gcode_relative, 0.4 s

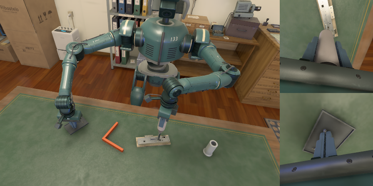R 510 -414 16, -9 -1 -100, 14 -99 0, 2. L 520 59 203, -2 -2 -100, -98 18 1, 37. Base. Camera 996 1 796, -73 -9 -68, -17 98 6

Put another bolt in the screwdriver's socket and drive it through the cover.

T1 G91 G1 X-1.6 Y6.8 Z24.3 A1.7 B-0.2 C1.8 S0.0
T2 G91 G1 X-1.8 Y-4.5 Z18.0 A0.0 B0.0 C2.5 S27.4
